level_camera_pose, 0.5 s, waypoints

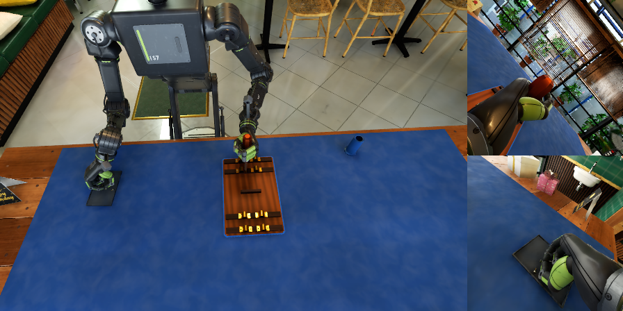R -510 808 371, 8 97 -24, -94 0 -33, 0, tips 18 39 106, 19 52 108, 6 44 66, -10 42 58, -22 41 53. L -18 639 398, -70 -5 -71, -71 11 69, 0, tips 35 -64 102, 20 -38 68, 5 -36 68, -9 -32 64, -22 -30 62. Base. Camera 824, -2 85 53, 100 2 0
R373702343508597476406500467000t500500500i500500500m500500500r500500500l500500500 L496660350430495429429511569000t500500500i500500500m500500500r500500500l500500500 B500500500

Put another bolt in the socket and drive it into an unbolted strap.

R373701343508597476406500467000t501504498i501497498m500500499r500501499l500501498 L495660350430496429429511570000t499498499i500490489m500490490r499489488l500489484
